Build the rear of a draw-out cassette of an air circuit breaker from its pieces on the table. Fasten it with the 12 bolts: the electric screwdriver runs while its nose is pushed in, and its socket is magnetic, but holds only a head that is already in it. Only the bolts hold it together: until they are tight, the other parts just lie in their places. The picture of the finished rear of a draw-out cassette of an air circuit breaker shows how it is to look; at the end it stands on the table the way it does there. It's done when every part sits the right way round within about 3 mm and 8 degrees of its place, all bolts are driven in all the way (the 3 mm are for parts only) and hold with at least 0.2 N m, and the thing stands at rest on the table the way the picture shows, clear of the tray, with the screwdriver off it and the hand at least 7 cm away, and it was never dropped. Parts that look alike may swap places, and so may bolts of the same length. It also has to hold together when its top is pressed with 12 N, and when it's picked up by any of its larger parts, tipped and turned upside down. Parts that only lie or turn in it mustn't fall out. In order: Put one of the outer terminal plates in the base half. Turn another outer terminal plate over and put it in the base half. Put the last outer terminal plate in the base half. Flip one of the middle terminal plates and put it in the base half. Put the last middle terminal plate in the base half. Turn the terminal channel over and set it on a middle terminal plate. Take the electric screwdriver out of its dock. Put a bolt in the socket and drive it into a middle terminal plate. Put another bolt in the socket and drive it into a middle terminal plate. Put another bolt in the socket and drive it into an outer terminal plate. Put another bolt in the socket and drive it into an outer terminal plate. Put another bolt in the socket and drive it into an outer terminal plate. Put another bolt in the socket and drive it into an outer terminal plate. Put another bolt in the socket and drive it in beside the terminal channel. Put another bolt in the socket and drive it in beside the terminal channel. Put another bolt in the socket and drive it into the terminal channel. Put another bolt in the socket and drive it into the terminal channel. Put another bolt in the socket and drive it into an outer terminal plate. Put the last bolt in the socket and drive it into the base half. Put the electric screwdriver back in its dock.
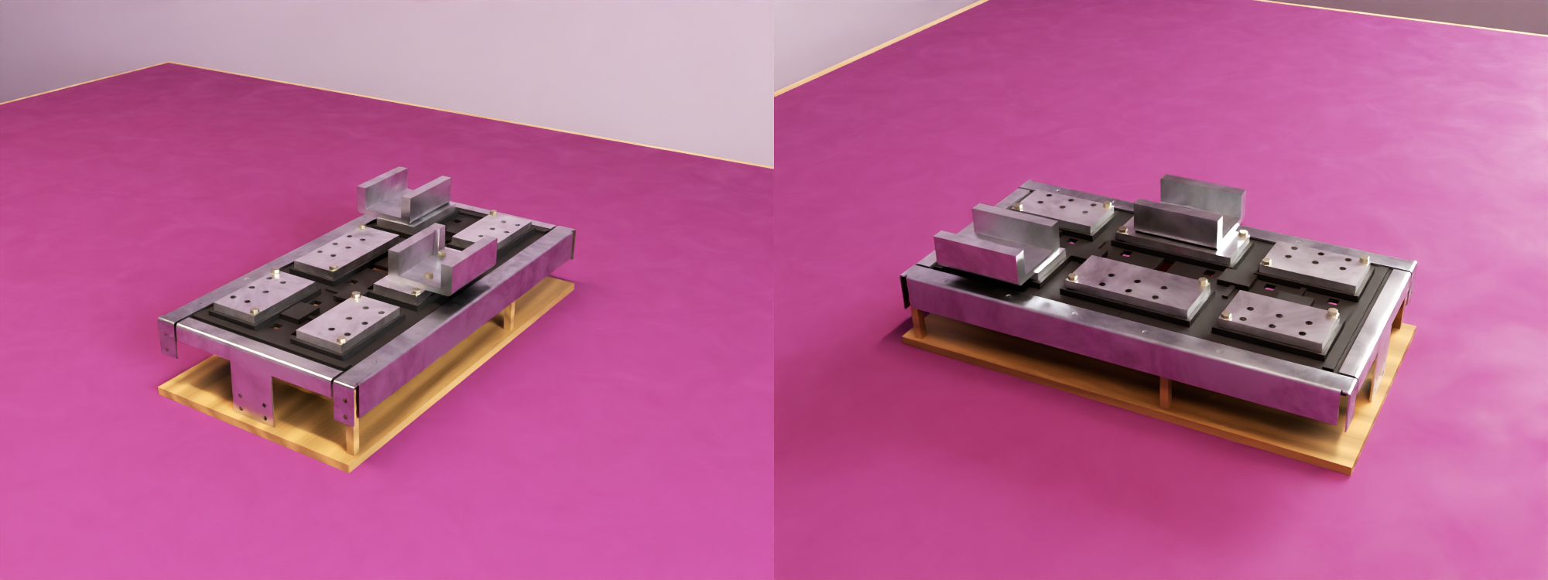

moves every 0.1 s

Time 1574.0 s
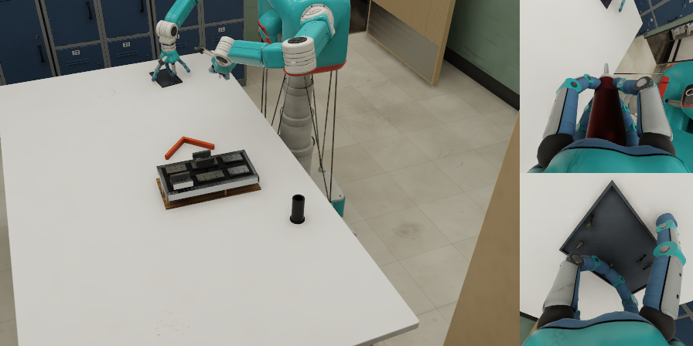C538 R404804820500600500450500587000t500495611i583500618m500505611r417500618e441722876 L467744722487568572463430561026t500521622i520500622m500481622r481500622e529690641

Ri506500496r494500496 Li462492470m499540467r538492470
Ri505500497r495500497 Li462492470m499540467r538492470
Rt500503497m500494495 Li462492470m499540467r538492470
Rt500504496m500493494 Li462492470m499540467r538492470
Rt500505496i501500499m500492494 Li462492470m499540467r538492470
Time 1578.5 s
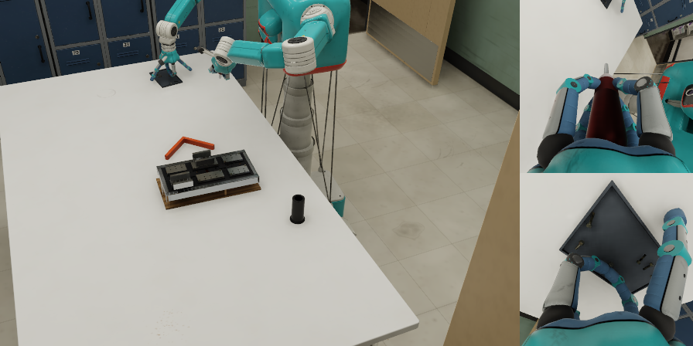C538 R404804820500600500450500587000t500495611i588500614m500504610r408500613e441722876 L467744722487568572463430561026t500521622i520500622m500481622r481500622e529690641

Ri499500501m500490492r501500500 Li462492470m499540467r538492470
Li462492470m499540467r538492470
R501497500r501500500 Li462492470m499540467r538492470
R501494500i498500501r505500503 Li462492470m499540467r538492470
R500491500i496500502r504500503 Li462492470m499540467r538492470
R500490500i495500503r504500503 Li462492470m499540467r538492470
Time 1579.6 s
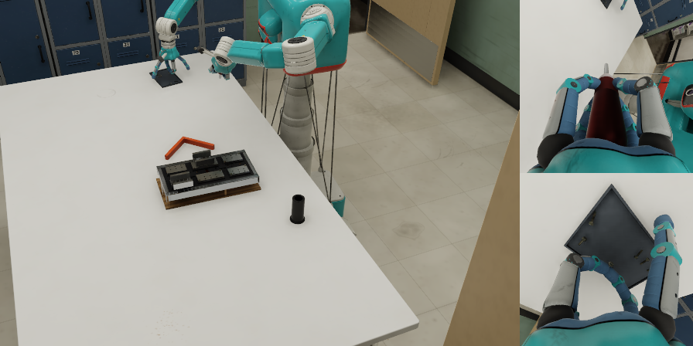C538 R404800820499600500450500587000t500495611i579500620m500504611r420500619e440720877 L467744722487568572463430561026t500521622i520500622m500481622r481500622e529690641

Rm500497497r501500501 Li462492470m499540467r538492470
Li462492470m499540467r538492470
Rt500502498i502500499m500497498r499500500 Li462492470m499540467r538492470
Li462492470m499540467r538492470
Ri502500499m500497498r498500499 Li462492470m499540467r538492470
Ri502500499 Li462492470m499540467r538492470
Rr498500499 Li462492470m499540467r538492470
Ri502500499 Li462492470m499540467r538492470
Li462492470m499540467r538492469
R501497500 Li462492470m499540467r538492469
R503495498499499500500m500498499 L498497500500500499500i462492470m499540467r538492470
R505492495497498500500 L493498500500501496500i462492470m499540467r538492470
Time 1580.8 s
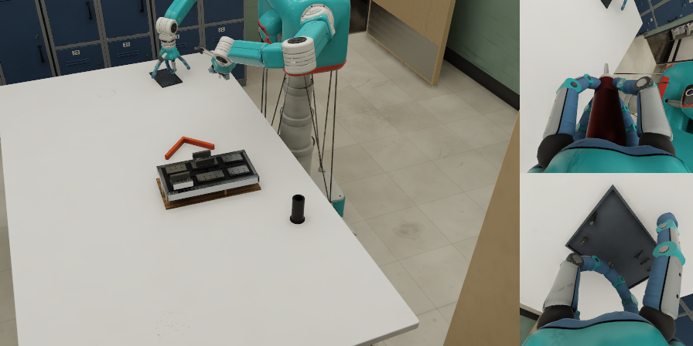C538 R404800820500600500450500586000t500495611i583500618m500504610r417500618e440720877 L466744722488568572462430561026t500521622i520500622m500481622r481500622e529691641

R508488491495496500500 L486498500499501493500i462492470m499540468r538492470
R511484486493494500500r499500499 L480498500499501490500i462492470m499540468r538492470
R512481482492492501500 L475498500499501486500i462492470m499540467r538492470
R514479480491491501500 L472498500499501484500i462492470m499540467r538492470
R515479480490491501500 L473500502498501485500i462492470m499540467r538492469
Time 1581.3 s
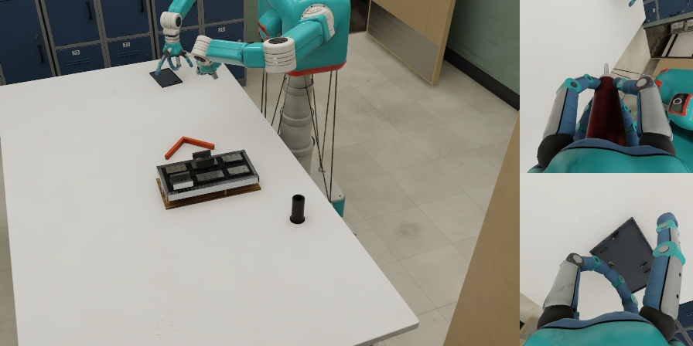C538 R410792811499599487439510579000t500495611i583500618m500504610r416500618e441717880 L455745722505570571450440563026t500521622i520500622m500481622r481500622e513693647

R516481481490491502500 L478501504498501487500i462492470m499540467r538492469
R516482480490491502500 L486502505499501491500i462492470m499540467r538492470
R516483479490492502500 L492502505500500495500i462492470m499540467r538492470
R516485479490492502500 L497503504500500498500i462492470m499540467r538492470
R515486480490491503500 L500501503i462492470m499540467r538492470
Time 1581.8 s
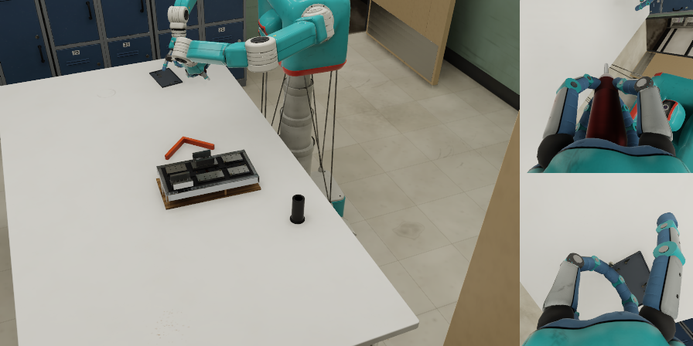C538 R418783799499595468427521565000t500495611i583500618m500504610r416500617e442716883 L447747724517570570442450564026t500521622i520500622m500481622r481500622e502696654

R515489481490491503500 L501500501i462492470m499540467r538492470
R516490480490492504500 Li462492470m499540467r538492470
R516491480490492504500 Li462492470m499540467r538492470
R515491480490492504500 Li462492470m499540467r538492470
R515491480490492504500 Li462492470m499540467r538492470
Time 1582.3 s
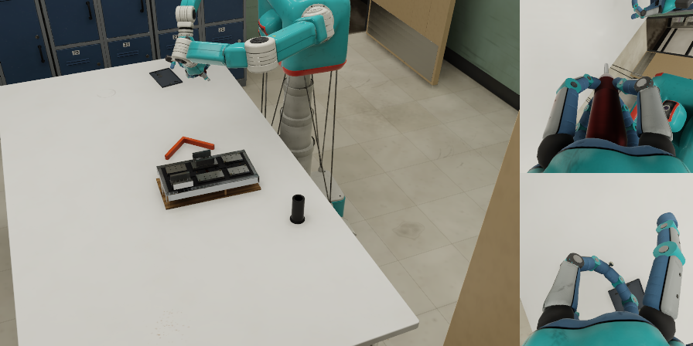C538 R426778788499587451416526548000t500495611i583500618m500504610r416500617e443719883 L447748725517570570442450564026t500521622i520500622m500481622r481500622e501697654

R515492479490492505500 Li462492470m499540467r538492470
R516493479490492505500 Li462492470m499540467r538492470
R516494479490493505500 Li462492470m499540467r538492470
R516495479490493506500 Li462492470m499540467r538492470
R516496479490493506500e500510494 Li462492470m499540467r538492470
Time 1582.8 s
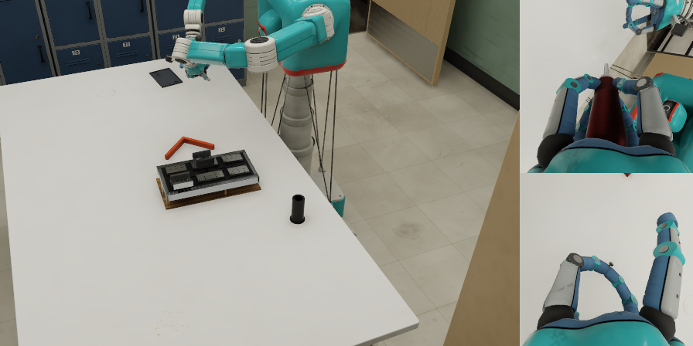C538 R434775775499576436408524530000t500495611i583500618m500504610r416500617e443725881 L447748725517570570442450564026t500521622i520500622m500481622r481500622e501697654

R516496480490494506500 Li462492470m499540467r538492470
R516497480490494507500 Li462492470m499540467r538492470
R516498479490494507500 Li462492470m499540467r538492470
R516498479490494507500 Li462492470m499540467r538492470
R516498479490494507500 Li462492470m499540467r538492470
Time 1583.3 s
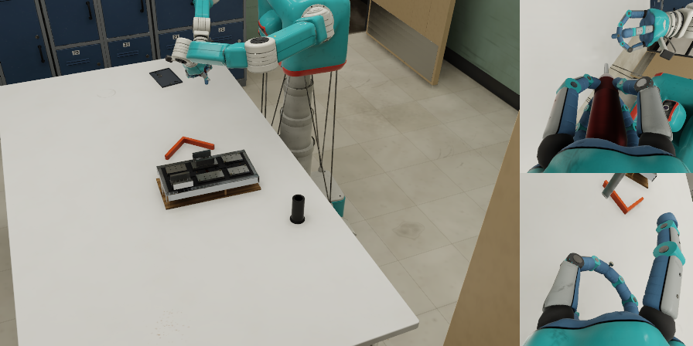C538 R442774763499563422403517515000t500495611i583500618m500504610r416500617e445733877 L447748725517570570442450564026t500521622i520500622m500481622r481500622e502697654

R515498479490495508500 Li462492470m499540467r538492470
R516498479490495508500 Li462492470m499540467r538492470
R516499480491495507500 Li462492470m499540467r538492470
R514499482492496507500 Li462492470m499540467r538492470
R511499486493497506500 Li462492470m499540467r538492470
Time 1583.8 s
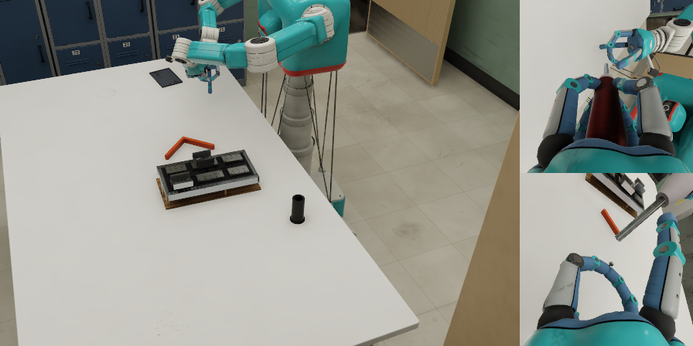C538 R450774752499548413400504504000t500495611i583500618m500504610r416500617e449744871 L447748725517570570442450564026t500521622i520500622m500481622r481500622e502697654

R508498491495498504500 Li462492470m499540467r538492470
R506498494497499502500 Li462492470m499540467r538492470
R503498497498499501500 Li462492470m499540467r538492470
Li462492470m499540467r538492470
Rm500499499 Li462492470m499540467r538492470
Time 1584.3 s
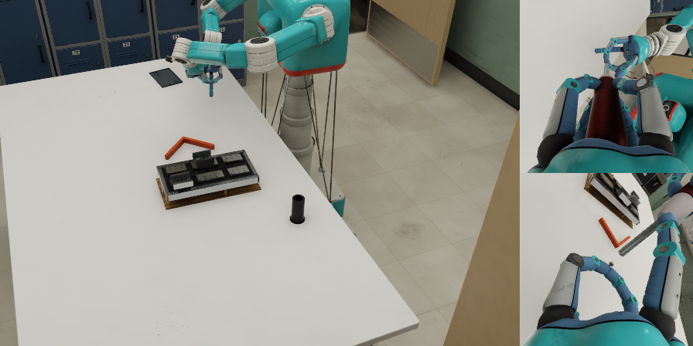C538 R452774749499543410400500501000t500495611i583500618m500504610r416500617e450747869 L447748725517570570442450564026t500521622i520500622m500481622r481500622e502697654

Rt500503497 Li462492470m499540467r538492470
Li462492470m499540467r538492470
Li462492470m499540467r538492470
Rt500502498 Li462492470m499540467r538492470
Li462492470m499540467r538492470
Li462492470m499540467r538492470
Li462492470m499540467r538492470
Li462492470m499540467r538492470
Li462492470m499540467r538492470
Li462492470m499540467r538492470
Li462492470m499540467r538492470
Li462492470m499540467r538492470
Li462492470m499540467r538492470
Li462492470m499540467r538492470
Rm500499500 Li462492470m499540467r538492470
Li462492470m499540467r538492470
Li462492470m499540467r538492470
Li462492470m499540467r538492470
Li462492470m499540467r538492470
Li462492470m499540467r538492470
Li462492470m499540467r538492470
Li462492470m499540467r538492470
Li462492469m499540467r538492469
Li462492469m499540467r538492469
Li462492470m499540467r538492470
Li462492470m499540467r538492470
Li462492470m499540467r538492470
Rt500503497 Li462492469m499540467r538492469
Li462492469m499540467r538492469
Li462492470m499540467r538492470
Li462492470m499540467r538492470
Li462492469m499540467r538492469
Li462492469m499540467r538492469
Li462492469m499540467r538492469
Li462492470m499540467r538492470
Li462492470m499540467r538492470
Li462492469m499540467r538492469
Li462492469m499540467r538492469
Li462492469m499540467r538492469
Li462492470m499540467r538492469
Li462492470m499540467r538492469
Li462492469m499540467r538492469
Li462492469m499540467r538492469
Li462492469m499540467r538492469
Li462492469m499540467r538492469
Li462492469m499540467r538492469
Li462492469m499540467r538492469
Li462492469m499540467r538492469
Li462492469m499540467r538492469
Li462492469m499540467r538492469
Li462492469m499540467r538492469
Li462492469m499540467r538492469
Li462492469m499540467r538492469
Li462492469m499540467r538492469
Li462492469m499540467r538492469
Li462492469m499540467r538492469
Li462492469m499540467r538492469
Li462492469m499540467r538492469
Li462492469m499540467r538492469
Li462492469m499540467r538492469
Li462492469m499540467r538492469
Li462492469m499540467r538492469
Li462492469m499540467r538492469
Li462492469m499540467r538492469
Li462492469m499540467r538492469
Li462492469m499540467r538492469
Li462492469m499540467r538492469
Li462492469m499540467r538492469
Li462492469m499540467r538492469
Li462492469m499540467r538492469
Li462492469m499540467r538492469
Li462492469m499540467r538492469
Li462492469m499540467r538492469
Li462492469m499540467r538492469
Li462492469m499540467r538492469
Li462492469m499540467r538492469
Li462492469m499540467r538492469
Li462492469m499540467r538492469
Li462492469m499540467r538492469
Li462492469m499540467r538492469
Li462492469m499540467r538492469
R501497500t500502498i502500499r499500500 Li462492469m499540467r538492469
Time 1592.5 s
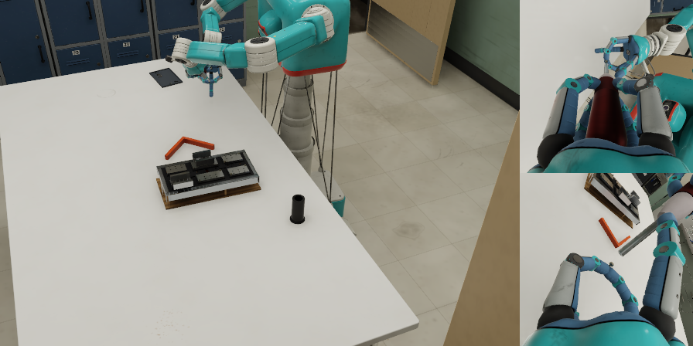C538 R452774749499543410400500501000t500496610i583500618m500505610r416500617e450747869 L447748725517570570442450564026t500521622i520500622m500481622r481500622e502697654

R502496499500499499500i503500498r498500499 Li462492469m499540467r538492469
R502495497t500501499i504500498r497500498 Li462492469m499540467r538492469
R501495497500499499500i504500497r497500498 Li462492469m499540467r538492469
R501494497500499499500r496500498 Li462492469m499540467r538492469
R501495497500499499500i505500496m500500501r496500498 Li462492469m499540467r538492469
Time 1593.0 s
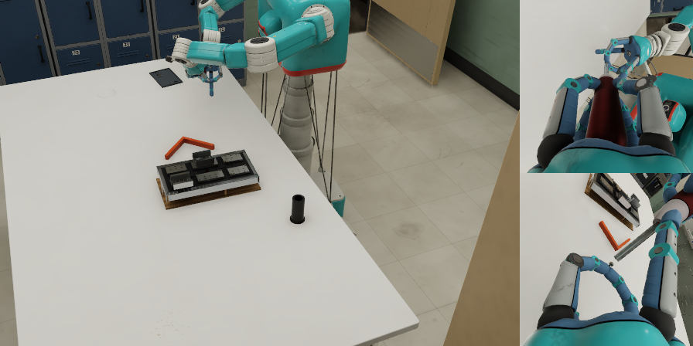C538 R452772747502543410400502499000t500495611i586500617m500504610r411500614e449745868 L447748725517570570442450564026t500521622i520500622m500481622r481500622e502697654

R501496497500499499500t500501499 Li462492469m499540467r538492469
R501495498r497500497 Li462492469m499540467r538492469
R501495499r497500497 Li462492469m499540467r538492469
R501496499i503500497 Li462492469m499540467r538492469
R501498499 Li462492469m499540467r538492469
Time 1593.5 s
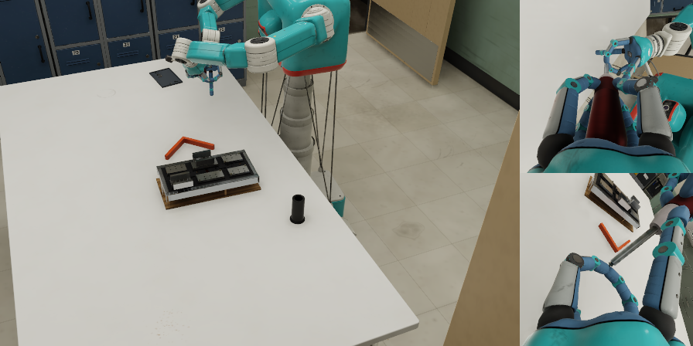C538 R452771746503543410400503499000t500495611i591500613m500505611r410500614e447744867 L447748725517570570442450564026t500521622i520500622m500481622r481500622e502697654

Li462492470m499540468r538492470
Li462492470m499540468r538492470
R500498499 Li462492469m499540467r538492469
R500498499501500499500 Li462492469m499540467r538492469
R501498500502500499500 Li462492470m499539468r538492470
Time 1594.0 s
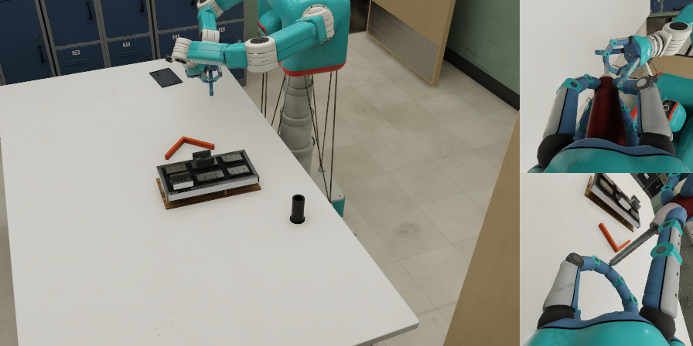C538 R452771746503544410400504499000t500495611i590500614m500505611r410500614e447744866 L447748725517570570442450564026t500521622i520500622m500481622r481500622e502697654

R501498500503501499500t500501499 Li462492470m499539468r538492470
R501498500504501498500 Li462492469m499540467r538492469
R501497500504501498500 Li462492469m499540467r538492469
R500497500504501498500 Li462492469m499540467r538492469
R501497500505501498500 Li462492470m499539468r538492470
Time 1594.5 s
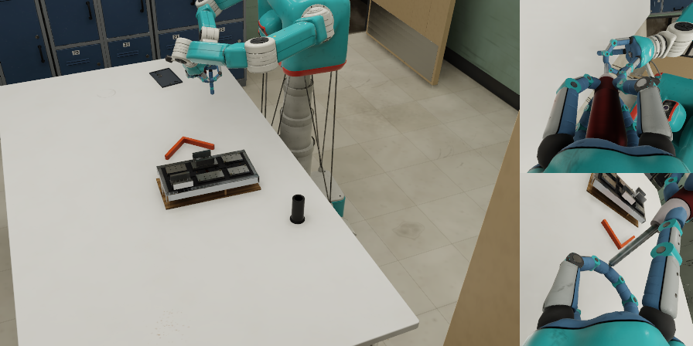C538 R452771746503551414400508501000t500495611i590500614m500505611r410500614e446742864 L447748725517570570442450564026t500521622i520500622m500481622r481500622e502697654

R501497500505501498500 Li462492470m499539468r538492470
R501497500504500499500m500500499 Li462492469m499540467r538492469
R501498500503500499500 Li462492469m499540467r538492469
R501498500503501499500 Li462492469m499540467r538492469
R501497500502501499500 Li462492470m499539468r538492470
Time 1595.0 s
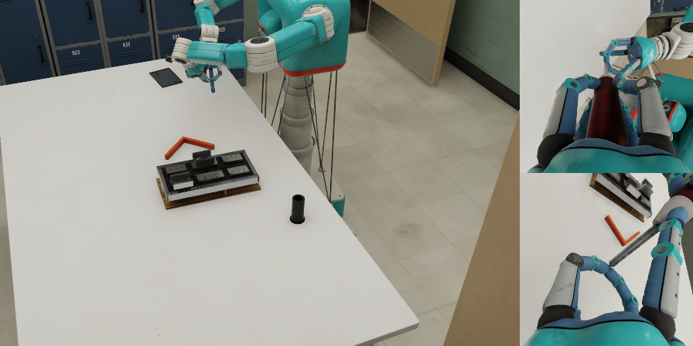C538 R452771746503556417401510503000t500495611i591500613m500505611r410500614e444739862 L447748725517570569442450564026t500521622i520500622m500481622r481500622e502697654

R501497500501500499500m500499500 Li462492470m499539468r538492470
Li462492469m499540467r538492469
R501498501501500500500 Li462492469m499540467r538492469
Rt500501499 Li462492470m499539468r538492470
R501498500 Li462492470m499539468r538492470
R500498499 Li462492469m499540467r538492469
